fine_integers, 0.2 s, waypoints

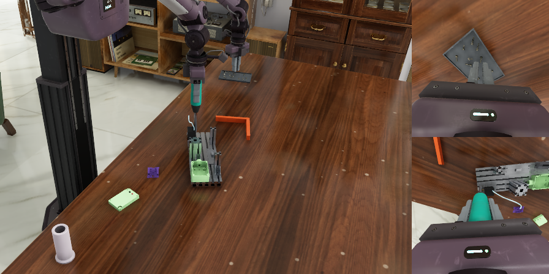R 430 11 182, 1 0 -100, 43 -90 0, 36. L 398 609 38, 1 0 -100, 51 86 0, 9. Base. Camera 901 -1229 873, -27 79 -54, 94 35 4
43020,1142,18169,-30628,-6905,-153,3616,39845,60927,3822,8301,30206,41,874,0,0,0

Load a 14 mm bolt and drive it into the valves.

42937,1267,18198,-30651,-6916,-209,2623,39828,60935,3810,8300,30210,41,937,-17,-18,-2
